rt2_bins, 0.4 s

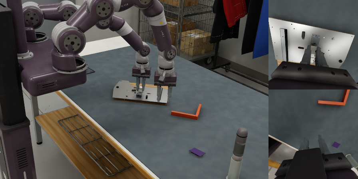R 462 -278 154, 0 0 -100, 76 -65 0, 35. L 561 22 54, -3 1 -100, -70 71 2, 19. Base. Camera -418 -1230 845, 53 71 -45, 81 -59 2

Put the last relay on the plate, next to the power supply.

0 128 128 128 128 128 128 159 126 131 118 127 123 126 220 128 128 128
